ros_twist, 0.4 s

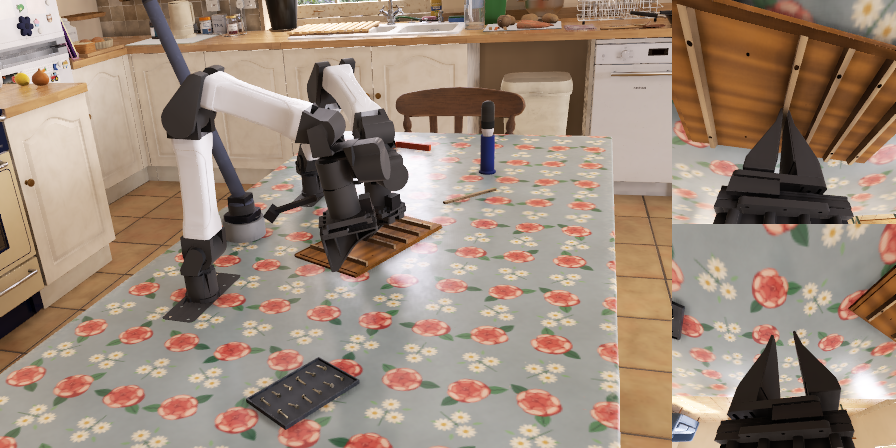R 342 -288 855, 16 6 -99, -35 94 0, 24. L 307 -3 783, 0 0 -100, 38 92 0, 5. Camera 767 -1321 1389, -34 86 -38, 94 34 -7

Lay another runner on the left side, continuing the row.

right_twist: {linear: {x: 0.000, y: 0.000, z: 0.000}, angular: {x: 0.00, y: 0.00, z: 0.00}}
right_gripper: {position: 0.024}
left_twist: {linear: {x: -0.001, y: -0.004, z: -0.008}, angular: {x: 0.00, y: 0.00, z: 0.00}}
left_gripper: {position: 0.002}
